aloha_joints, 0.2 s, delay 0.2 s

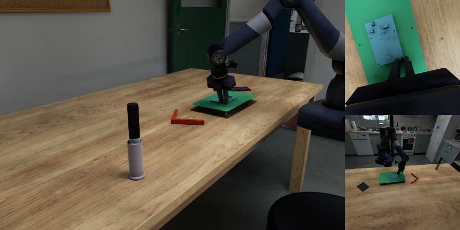R joints -52 51 74 -19 68 132, 410 334 51, 11 -34 -93, -95 -32 0, 14. Torso joints 430. Base. Camera -494 1226 417, 78 -53 -33, -57 -82 -1
[-0.899, 0.890, 1.290, -0.327, 1.187, 2.304, 0.13, 0.430, 0.000, 0.000, 0.000]

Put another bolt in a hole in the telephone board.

[-0.867, 0.852, 1.307, -0.297, 1.182, 2.290, 0.13, 0.430, 0.000, 0.000, 0.000]
